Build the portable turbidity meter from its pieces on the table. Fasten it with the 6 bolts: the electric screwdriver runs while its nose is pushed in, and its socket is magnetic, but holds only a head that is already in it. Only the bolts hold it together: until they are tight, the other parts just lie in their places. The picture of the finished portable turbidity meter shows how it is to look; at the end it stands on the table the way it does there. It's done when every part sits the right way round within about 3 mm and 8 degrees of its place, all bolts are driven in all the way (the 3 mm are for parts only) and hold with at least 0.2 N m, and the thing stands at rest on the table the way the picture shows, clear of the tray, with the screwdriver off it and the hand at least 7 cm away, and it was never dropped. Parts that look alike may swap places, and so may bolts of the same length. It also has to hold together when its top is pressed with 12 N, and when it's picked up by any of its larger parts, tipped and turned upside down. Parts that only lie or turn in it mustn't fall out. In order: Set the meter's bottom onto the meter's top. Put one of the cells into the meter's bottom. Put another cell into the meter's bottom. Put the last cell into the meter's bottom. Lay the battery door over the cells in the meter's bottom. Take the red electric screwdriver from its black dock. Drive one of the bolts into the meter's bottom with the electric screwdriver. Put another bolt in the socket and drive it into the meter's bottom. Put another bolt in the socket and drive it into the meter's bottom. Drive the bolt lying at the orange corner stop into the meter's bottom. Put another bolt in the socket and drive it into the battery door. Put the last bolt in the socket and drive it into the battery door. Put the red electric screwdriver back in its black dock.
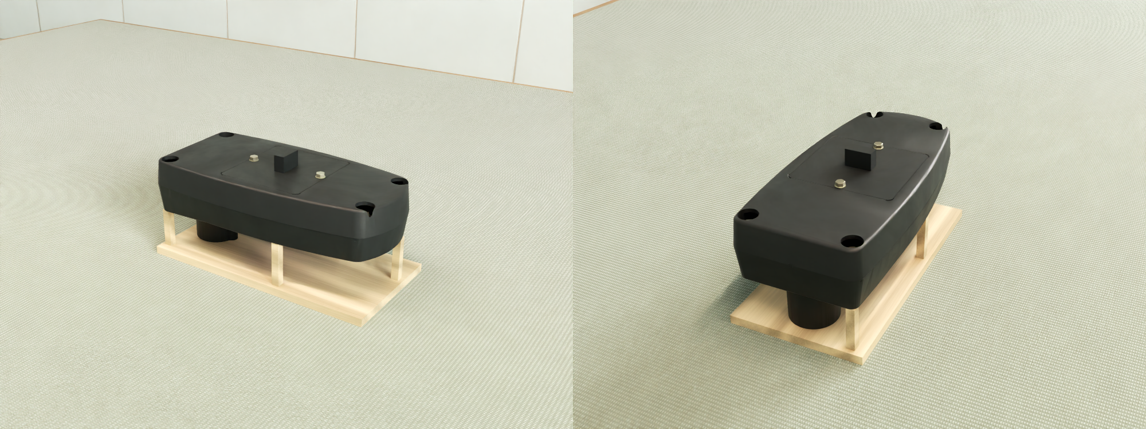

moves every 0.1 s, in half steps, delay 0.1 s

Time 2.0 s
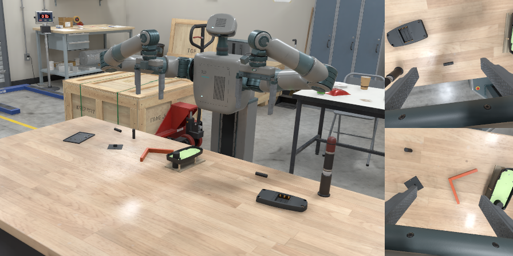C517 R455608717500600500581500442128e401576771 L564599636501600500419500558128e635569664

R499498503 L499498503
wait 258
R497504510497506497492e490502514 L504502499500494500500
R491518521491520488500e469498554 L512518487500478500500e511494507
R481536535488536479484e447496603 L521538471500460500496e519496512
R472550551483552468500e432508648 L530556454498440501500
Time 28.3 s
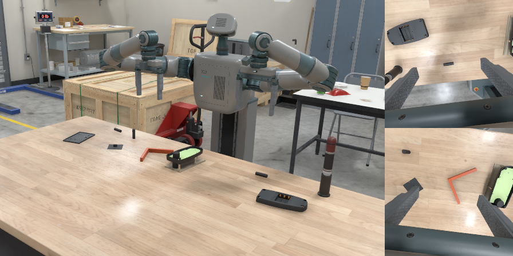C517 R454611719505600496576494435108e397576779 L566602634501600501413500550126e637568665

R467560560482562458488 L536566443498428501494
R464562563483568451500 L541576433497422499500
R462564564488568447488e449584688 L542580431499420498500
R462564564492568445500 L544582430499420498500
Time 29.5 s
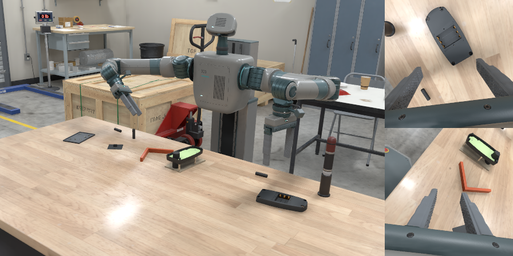C517 R436642750563563455459478411037e391599865 L586640601500600501432501427110e641581665

R466568556517536438500 L536582448497436499500
R474566540512524457500 L523574466498458501500
R485556523506512476500 L512558481498478501503
R495536510 L503534492
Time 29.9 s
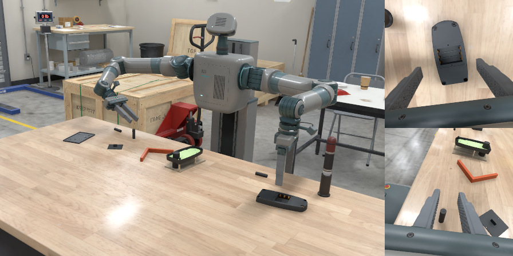C517 R431653757571548449442499418037e395600873 L590653594500600501456501410110e639585663

R500516504501502497503
L501502502498500501495
R501500504500500500496
hold
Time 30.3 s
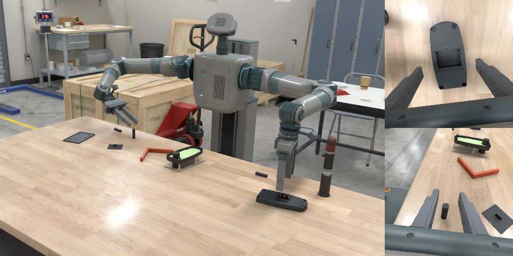C517 R431655757572547448441500419037e395601873 L590655594500600501457500410108e639585663

hold
hold
hold
L501498502
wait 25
R501502502 L499502503
R499516503 L497520503
R500530504 L493540505
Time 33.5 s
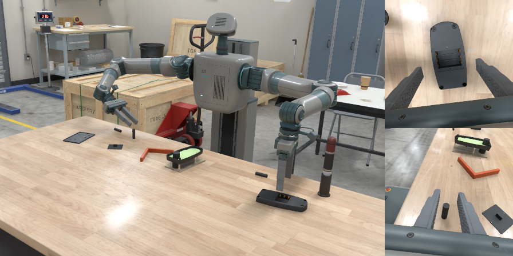C517 R431655757572547448442500419036e395601873 L590655594500600500457500410108e639586663

R500544504 L491558505
R500550504 L489568506
R500554504 L494566507
R501552502501500502500 L497558503
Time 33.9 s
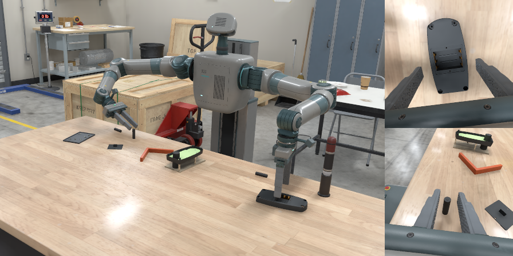C517 R431663758572547449442500419036e394604872 L589665594500600501457501410108e639589663

R501546502 L499546503
R501536502 L501536502
R501522502
R501510502500500500472 L501510502
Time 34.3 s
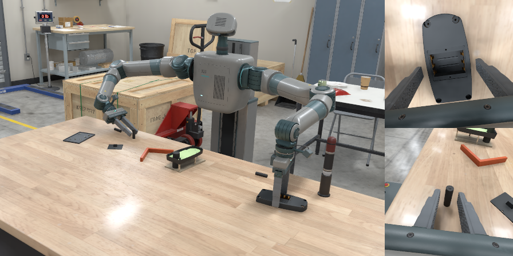C517 R431670758572547449442500419036e394606870 L588673594500600501457501410108e638592662

hold
hold
hold
hold
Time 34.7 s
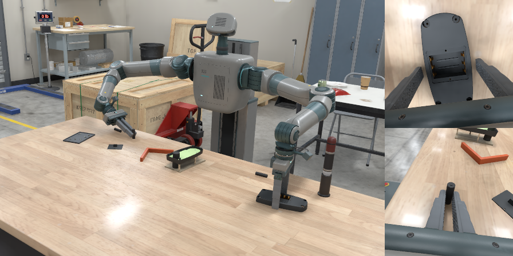C517 R431671758572547449442500419014e394607870 L588674594500600500457500410108e638592662

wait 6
Re507526506 Le501538502
hold
hold
hold
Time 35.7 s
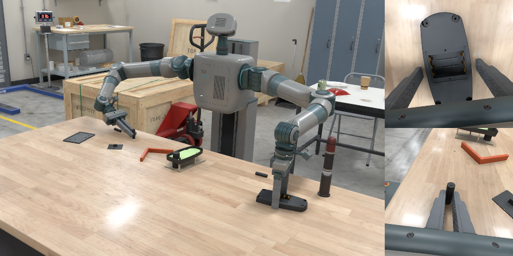C517 R431671758572547449442500419014e395609871 L588674594500600500457500410108e639596663

hold
hold
hold
L501498502500502500471
R501494502502500506500
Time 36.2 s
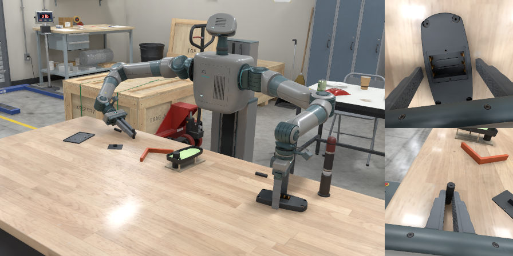C517 R431671758572547449442500419014e395610871 L588674594500600500457500410106e639597663

R501488502506500511500
R501488502514500520500
R503494501520500529500
R503502501524500536500
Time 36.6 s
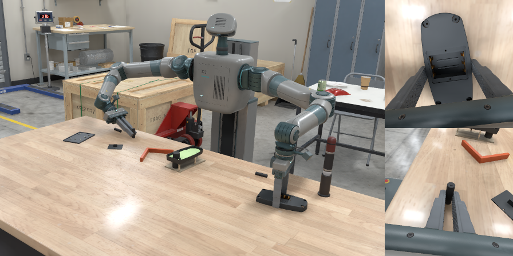C517 R431670758567557452442500419014e395607871 L588674595500600500456500410089e639597663

R500504500528500539500
R498506501528500541500
R498506501528500541500
R499506503528500541500
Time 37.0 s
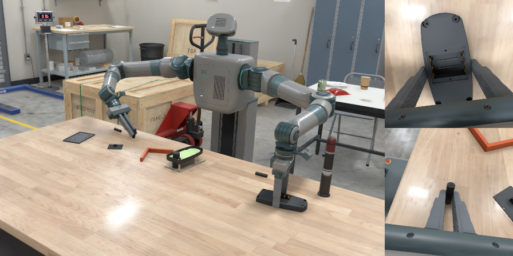C517 R431671758554574461442500418014e393607867 L588674595500600500456500410089e639597663

R497506503528500541500
R495506504528500541500
R493508505528502541500
R493508505528502541500
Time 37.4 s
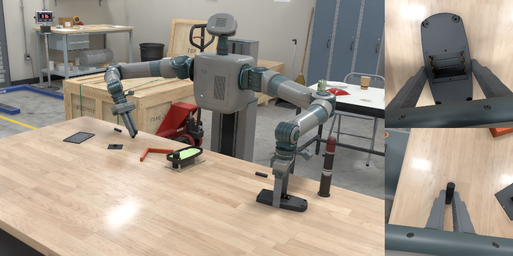C517 R431671758535590475443500418014e389609856 L588674594500600501456500410089e639597663

R491508505530502540500
R492506507530500540500
R492506507530500540500
R494504507529500542500
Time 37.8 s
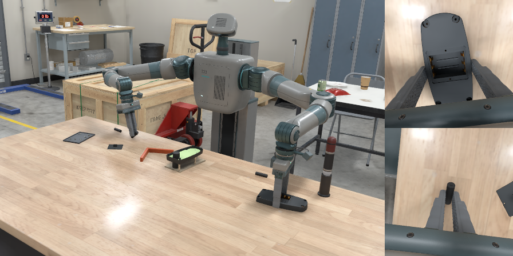C517 R430671758514599490442500419014e387612840 L588674594500600500456500410089e639597663

R494500507528500541500
R496498506530500540500
R498496505530498540500
R498494505531498542500
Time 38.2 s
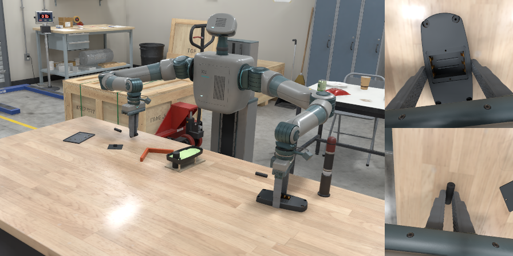C517 R429672759491599506442500419014e387614820 L588674594500600500456500410089e639597663

R499492503529498542500
R497496503528500539500
R497502503524500534500
R498508505517500523500
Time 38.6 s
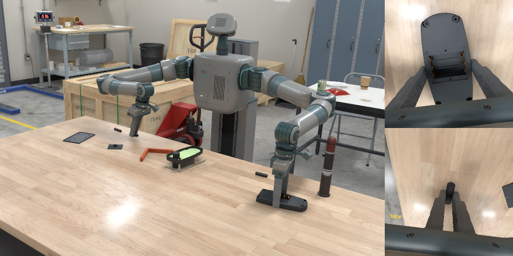C517 R429671759467591524442500418014e389611800 L588674594500600500456500410088e639597663

R498512505509500514500
R500512504
R499508503501500502514
R501502502500500500510
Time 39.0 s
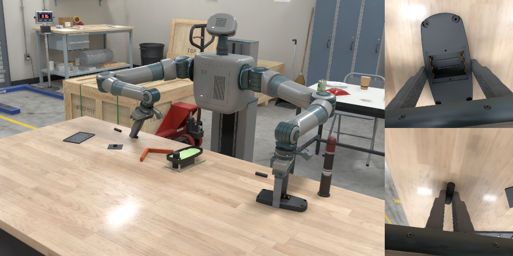C517 R429673759461588527442500418014e390609795 L588674594500600500456500410089e639597663

hold
hold
hold
hold
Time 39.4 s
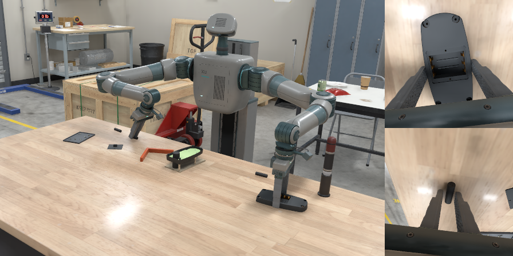C517 R429673759461588527442500418024e390609795 L588674594500600500456500410089e639597663

hold
R499488503
R499474503
R499462503
R501458502
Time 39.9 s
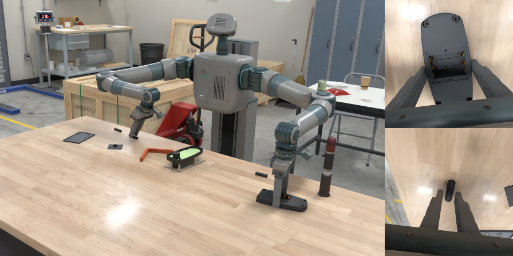C517 R429670759461588527442500418024e390606795 L588674594500600500456500410089e639597663

R501466502
R501478502
hold
hold
